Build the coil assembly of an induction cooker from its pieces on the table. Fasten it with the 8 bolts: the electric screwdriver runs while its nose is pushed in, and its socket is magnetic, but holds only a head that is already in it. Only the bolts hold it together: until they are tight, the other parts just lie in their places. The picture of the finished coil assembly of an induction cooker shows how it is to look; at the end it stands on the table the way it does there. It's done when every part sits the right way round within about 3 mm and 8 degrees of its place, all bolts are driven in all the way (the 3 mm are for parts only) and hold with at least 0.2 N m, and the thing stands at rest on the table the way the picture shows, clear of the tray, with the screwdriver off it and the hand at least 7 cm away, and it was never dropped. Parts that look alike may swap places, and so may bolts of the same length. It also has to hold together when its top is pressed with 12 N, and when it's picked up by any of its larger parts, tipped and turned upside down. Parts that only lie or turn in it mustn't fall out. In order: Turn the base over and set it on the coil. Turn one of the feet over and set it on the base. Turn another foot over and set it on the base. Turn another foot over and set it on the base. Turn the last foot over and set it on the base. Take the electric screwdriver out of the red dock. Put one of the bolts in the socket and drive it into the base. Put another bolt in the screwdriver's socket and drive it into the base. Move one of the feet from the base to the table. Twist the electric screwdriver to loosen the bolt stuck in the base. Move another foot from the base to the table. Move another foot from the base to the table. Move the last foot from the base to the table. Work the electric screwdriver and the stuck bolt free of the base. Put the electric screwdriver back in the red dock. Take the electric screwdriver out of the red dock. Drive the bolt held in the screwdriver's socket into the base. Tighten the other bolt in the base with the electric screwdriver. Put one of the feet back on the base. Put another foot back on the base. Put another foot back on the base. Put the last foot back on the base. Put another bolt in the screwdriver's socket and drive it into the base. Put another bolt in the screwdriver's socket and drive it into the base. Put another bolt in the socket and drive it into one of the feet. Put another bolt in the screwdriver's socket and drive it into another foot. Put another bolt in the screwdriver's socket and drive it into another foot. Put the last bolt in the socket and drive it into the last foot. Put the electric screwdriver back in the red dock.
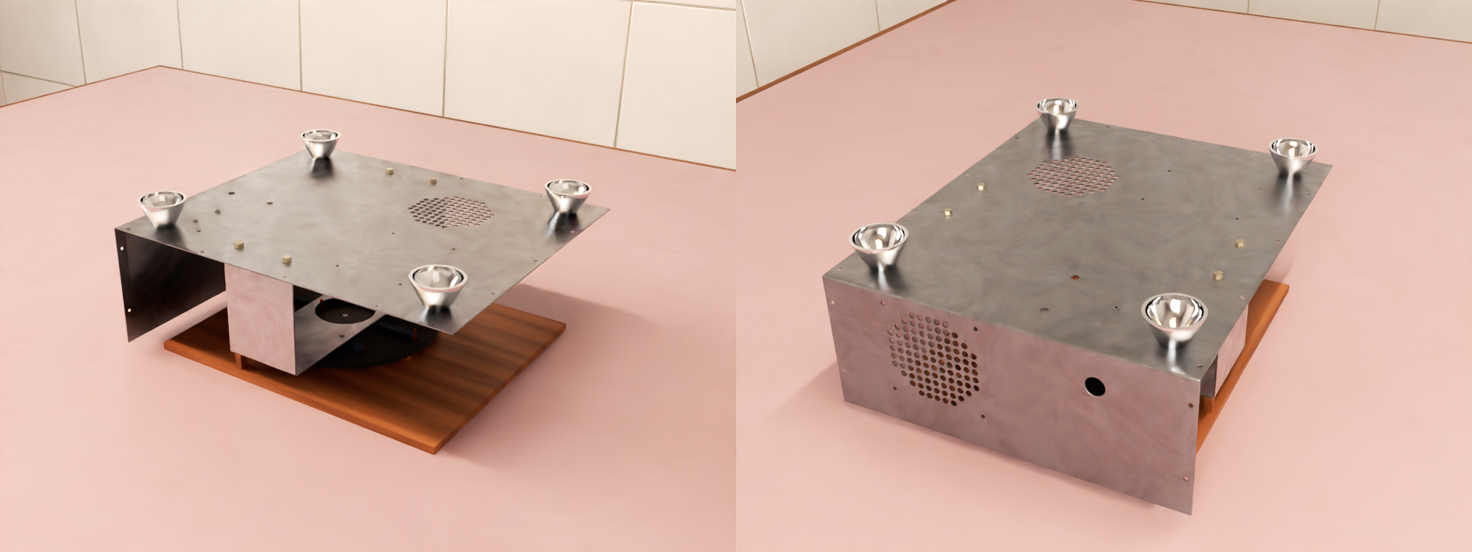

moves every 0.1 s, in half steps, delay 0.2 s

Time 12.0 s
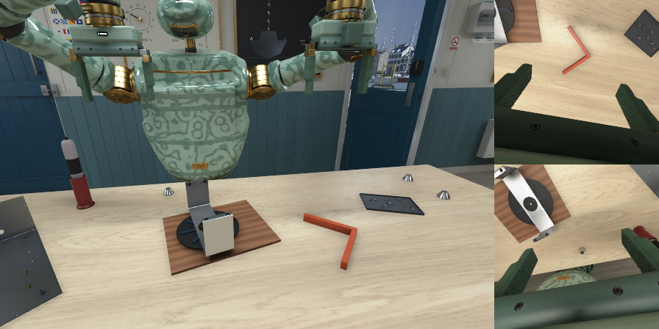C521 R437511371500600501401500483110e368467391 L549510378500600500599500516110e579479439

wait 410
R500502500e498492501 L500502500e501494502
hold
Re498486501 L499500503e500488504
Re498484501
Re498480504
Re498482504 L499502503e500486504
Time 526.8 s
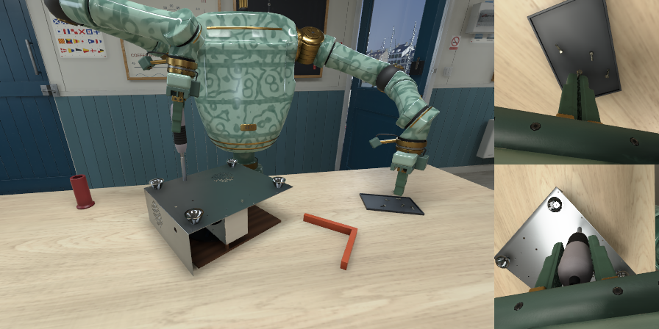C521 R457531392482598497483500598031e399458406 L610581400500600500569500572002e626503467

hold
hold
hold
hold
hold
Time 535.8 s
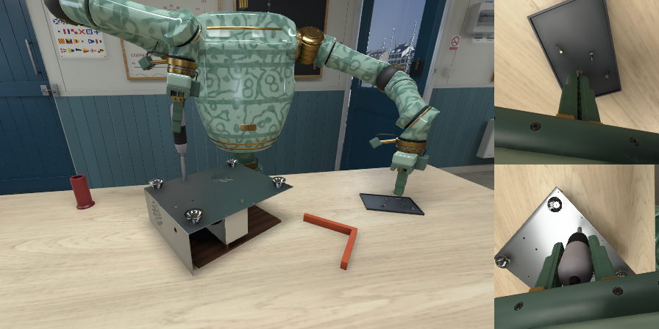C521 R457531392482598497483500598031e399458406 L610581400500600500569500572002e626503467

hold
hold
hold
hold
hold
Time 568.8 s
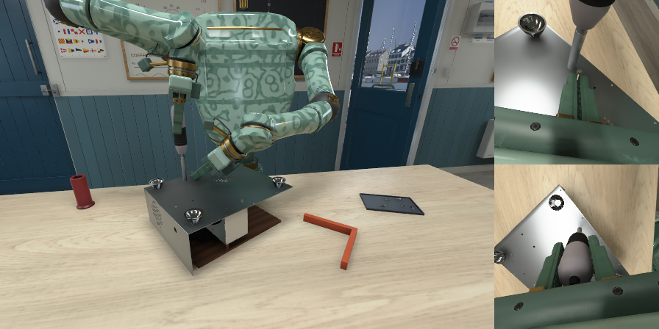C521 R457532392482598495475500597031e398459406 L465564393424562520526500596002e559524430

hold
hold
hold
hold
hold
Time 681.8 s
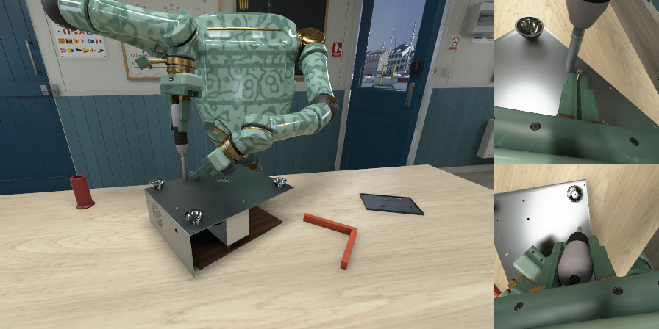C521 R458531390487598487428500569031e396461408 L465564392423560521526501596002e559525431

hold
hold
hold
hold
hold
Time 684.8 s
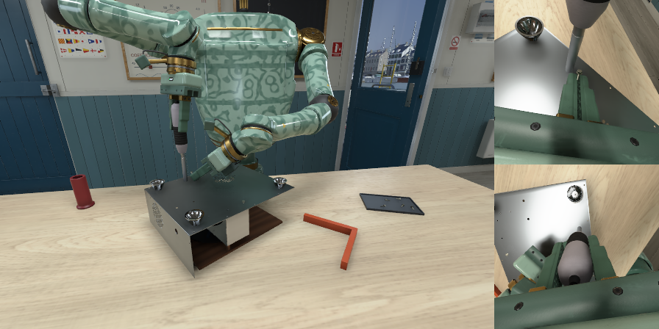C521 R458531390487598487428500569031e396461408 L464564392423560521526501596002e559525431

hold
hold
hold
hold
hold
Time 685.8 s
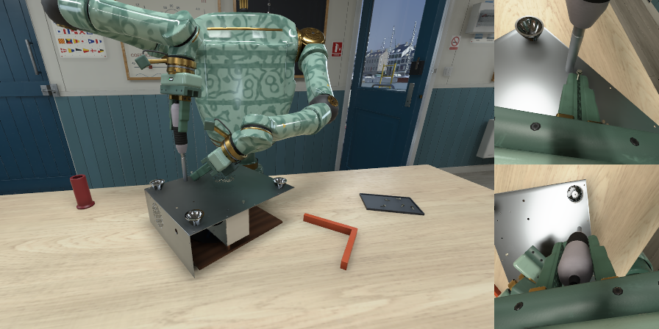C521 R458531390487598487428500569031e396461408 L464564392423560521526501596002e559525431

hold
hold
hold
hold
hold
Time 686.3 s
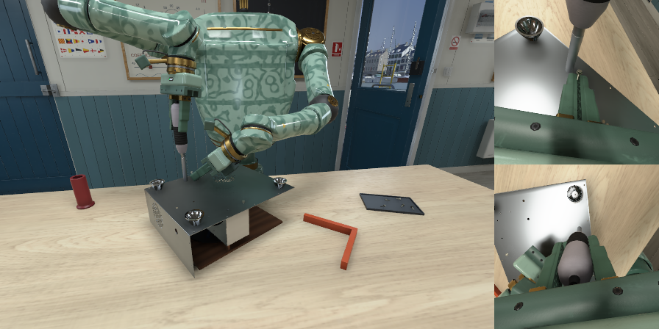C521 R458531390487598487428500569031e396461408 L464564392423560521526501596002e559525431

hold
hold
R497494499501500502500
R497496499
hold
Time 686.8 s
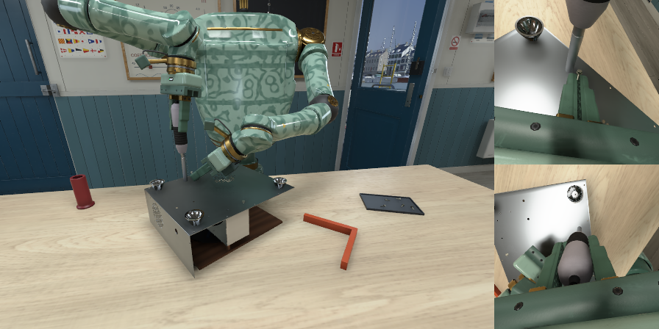C521 R458531390488598487428500569031e396461408 L464564392423560521526501596002e559525431

R497498499498500501500
R499500498
R499500498
hold
hold
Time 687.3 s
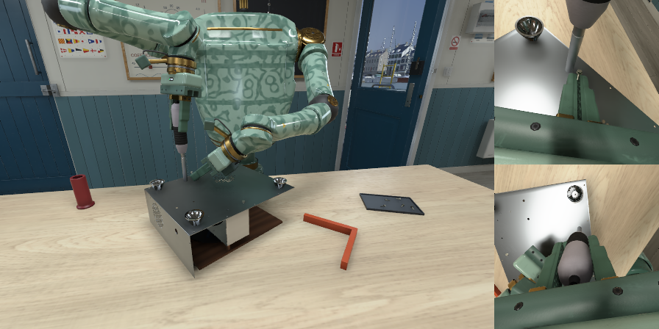C521 R459531390487598487428500569031e396461408 L464564392423561520526501596002e559525431

hold
hold
hold
hold
hold
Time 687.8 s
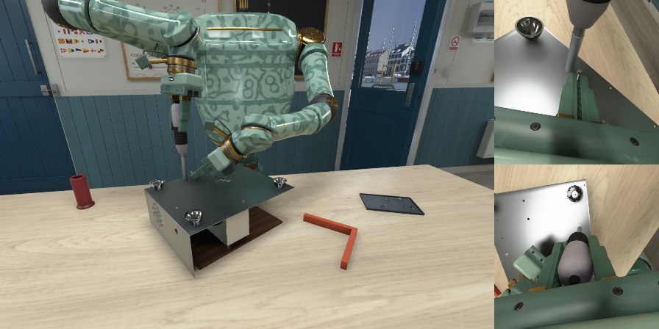C521 R459531390487598487428500569031e396461408 L464564392423561520526501596002e559525431

hold
hold
hold
hold
hold
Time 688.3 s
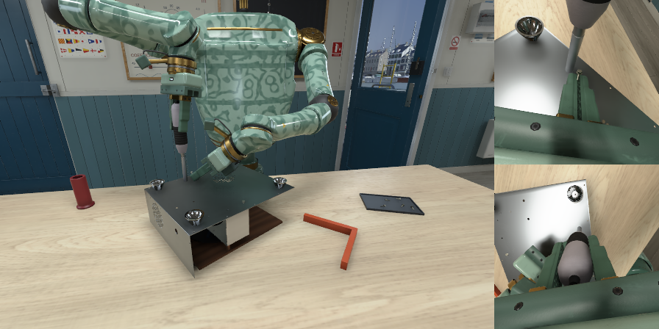C521 R459531390487598487428500569031e396461408 L464564392423561520526501596002e559525431

hold
hold
hold
hold
hold
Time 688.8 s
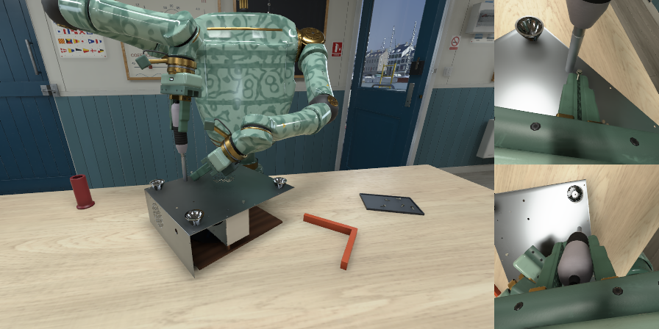C521 R459531390487598487428500569031e396461408 L464564392423561520526501596002e559525431

hold
hold
hold
hold
hold
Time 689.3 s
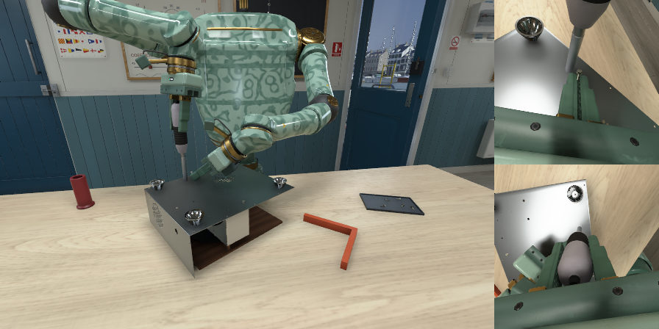C521 R459531390487598487428500569031e396461408 L464564392423561520526501596002e559525431

hold
hold
hold
hold
hold
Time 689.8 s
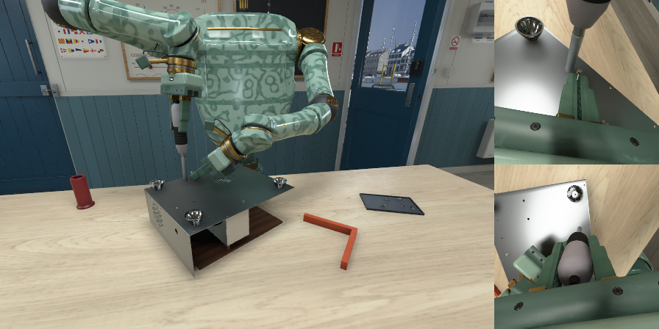C521 R459531390487598487428500569031e396461408 L464564392423561520526501596002e559525431

hold
hold
hold
hold
hold
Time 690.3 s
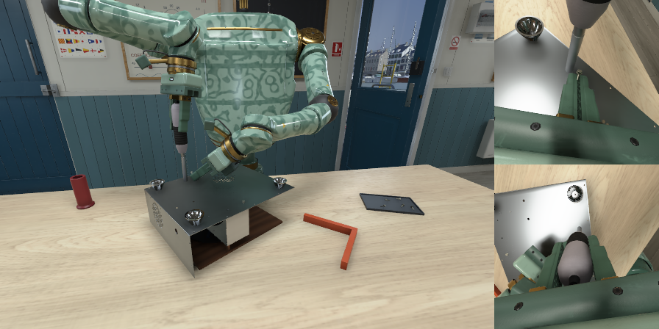C521 R459531390487598487428500569031e396461408 L464564392423561520526501596002e559525431

hold
hold
hold
hold
hold
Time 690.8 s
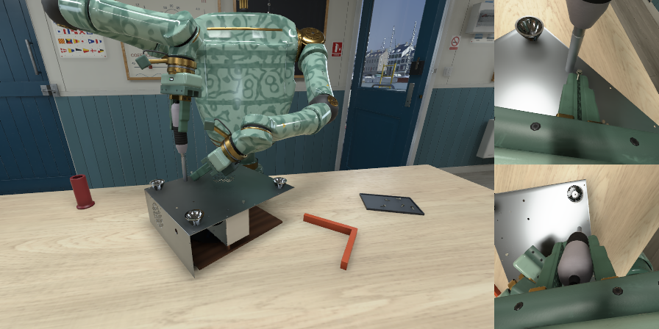C521 R459531390487598487428500569031e396461408 L464564392423561520526501596002e559525431

hold
hold
hold
hold
hold
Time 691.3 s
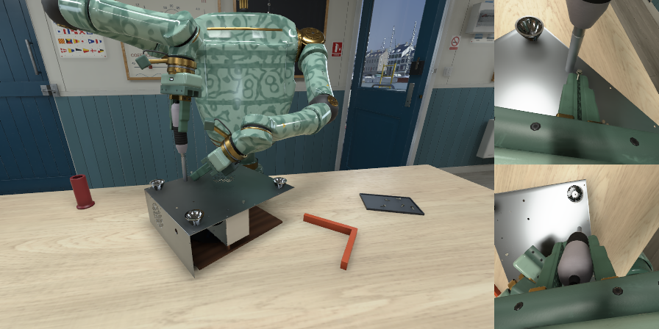C521 R459531390487598487428500569031e396461408 L464564392423561520526501596002e559525431

hold
hold
hold
hold
hold
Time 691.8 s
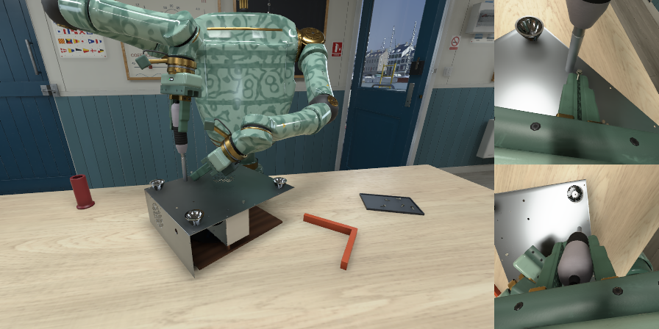C521 R459531390487598487428500569031e396461408 L464564392423561520526501596002e559525431

hold
hold
hold
hold
hold
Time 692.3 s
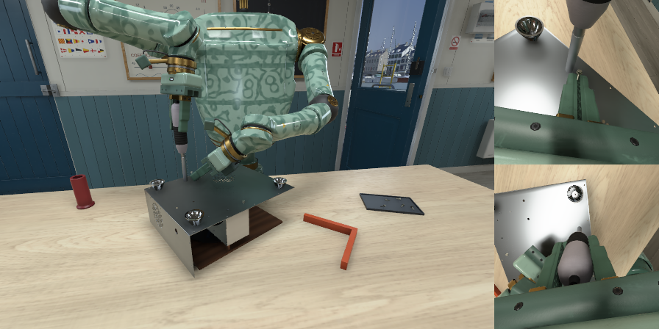C521 R459531390487598487428500569031e396461408 L464564392423561520526501596002e559525431

hold
hold
hold
hold
hold
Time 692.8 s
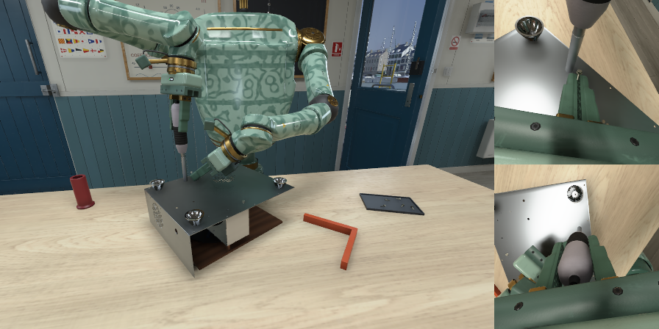C521 R459531390487598487428500569031e396461408 L464564392423561520526501596002e559525431

hold
hold
hold
hold
hold
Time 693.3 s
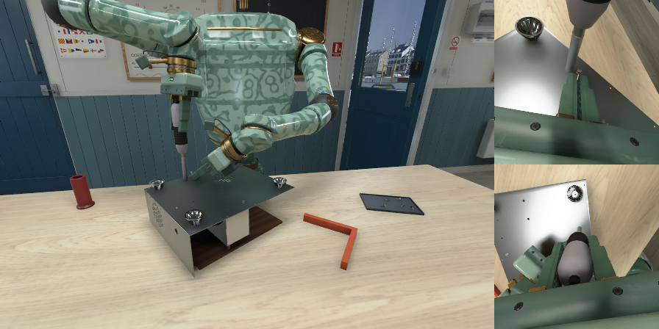C521 R459531390487598487428500569031e396461408 L464564392423561520526501596002e559525431

hold
hold
hold
hold
hold
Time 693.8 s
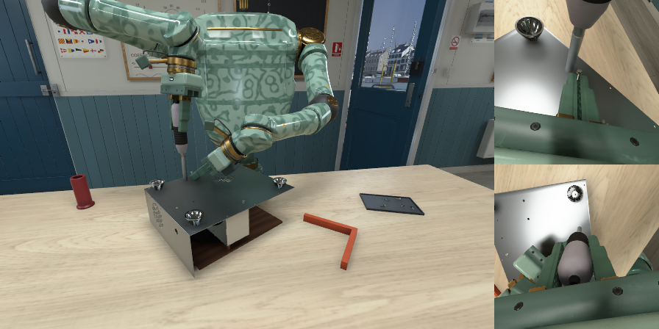C521 R459531390487598487428500569031e396461408 L464564393423561520526501596002e559525431

hold
hold
hold
hold
hold
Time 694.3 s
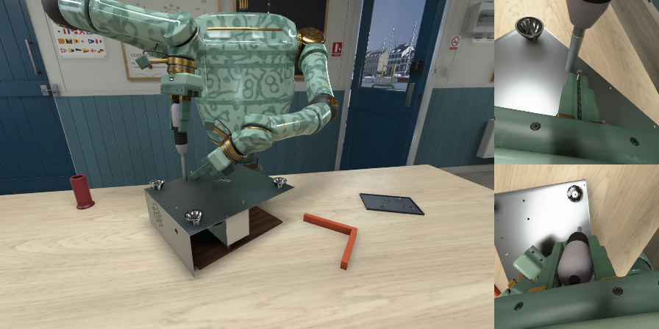C521 R459531390487598487428500569031e396461408 L464564393423561520526501596002e559525431

hold
hold
hold
hold
hold
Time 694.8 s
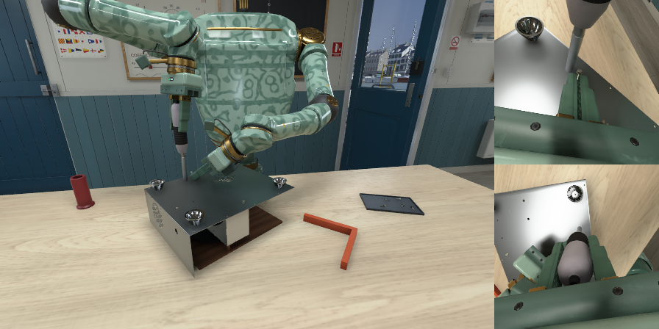C521 R459531390487598487428500569031e396461408 L464564393423561520526501596002e559525431

hold
hold
hold
hold
hold
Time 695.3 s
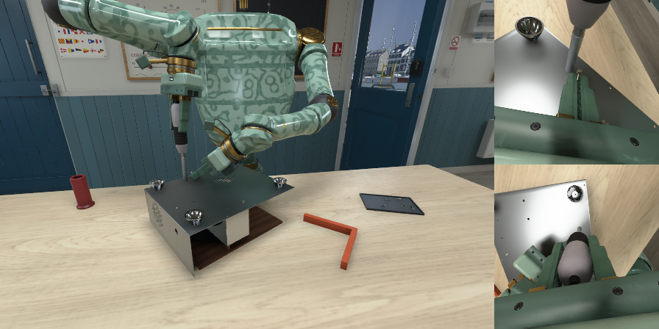C521 R459531390487598487428500569031e396461408 L464564393423561520526501596002e559525431

hold
hold
hold
hold
hold
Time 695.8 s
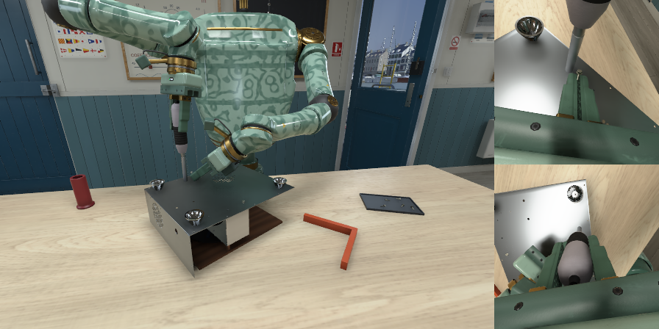C521 R459531390487598487428500569031e396461408 L464564393423561520526501596002e559525431

hold
hold
hold
hold
hold
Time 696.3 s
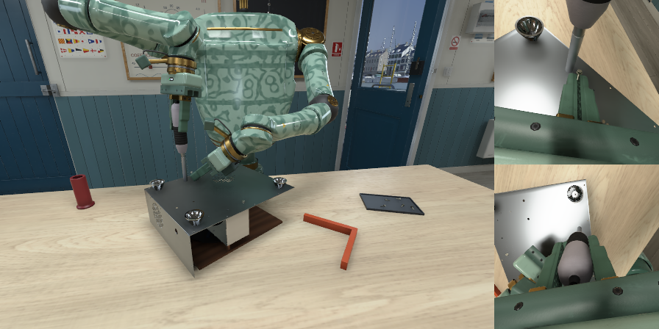C521 R459531390487598487428500569031e396461408 L464564393423561520526501596002e559525431

hold
hold
hold
hold
hold
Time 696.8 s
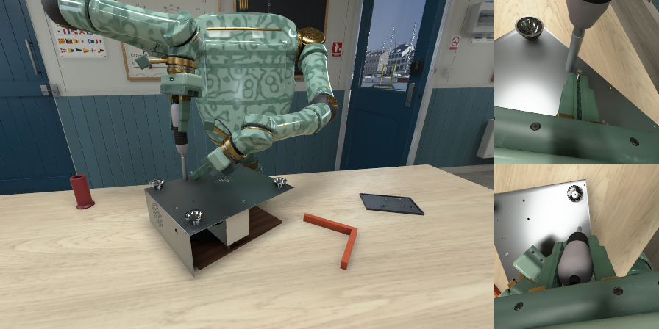C521 R459531390487598487428500569031e396461408 L464564393423561520526501596002e559525431

hold
hold
hold
hold
hold
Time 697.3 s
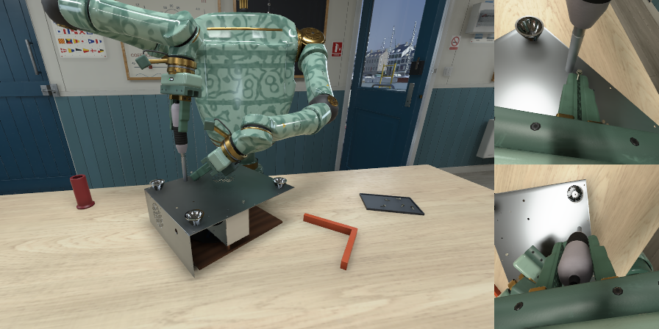C521 R459531390487598487428500569031e396461408 L464564393423561520526501596002e559525431

hold
hold
hold
hold
hold
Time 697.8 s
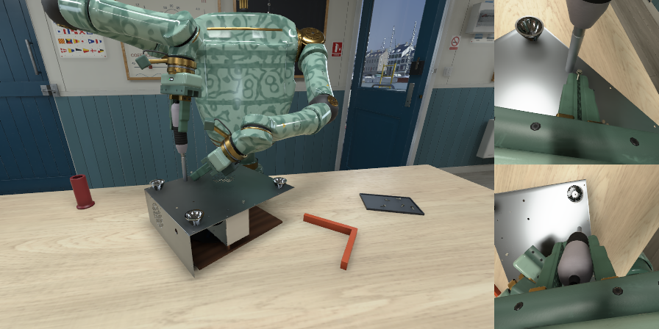C521 R459531390487598487428500569031e396461408 L464564393423561520526501596002e559525431

hold
hold
hold
L505530504
L505526504
